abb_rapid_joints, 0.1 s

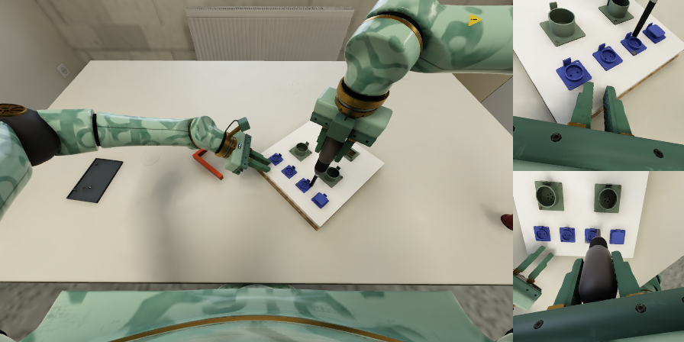R joints 115 43 -99 123 -113 103 -98, 419 -156 196, 0 0 -100, -57 -82 0, 34. L joints 88 29 -109 91 -51 31 -82, 481 -28 47, -7 -81 -58, -100 9 0, 15. Torso joints 251. Base. Head 0 58. Camera 171 0 511, 53 0 -85, 0 -100 0
T_ROB_R: MoveAbsJ [115.5,42.7,-98.9,122.8,-113.0,102.6,-98.1], vmax, fine, tool0;
T_ROB_R: g_MoveTo 34.1;
T_ROB_L: MoveAbsJ [88.5,28.8,-109.2,90.9,-51.1,30.7,-82.0], vmax, fine, tool0;
T_ROB_L: g_MoveTo 14.7;
Set_torso [251.5];
Set_base [0.0,0.0,0.0];
Set_head [0.0,58.0];

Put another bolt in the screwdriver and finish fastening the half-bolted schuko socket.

T_ROB_R: MoveAbsJ [115.3,42.8,-98.9,122.9,-113.2,102.3,-97.9], vmax, fine, tool0;
T_ROB_R: g_MoveTo 0.0;
T_ROB_L: MoveAbsJ [88.5,28.6,-109.5,90.6,-51.2,30.8,-82.0], vmax, fine, tool0;
Set_base [0.1,0.1,0.0];
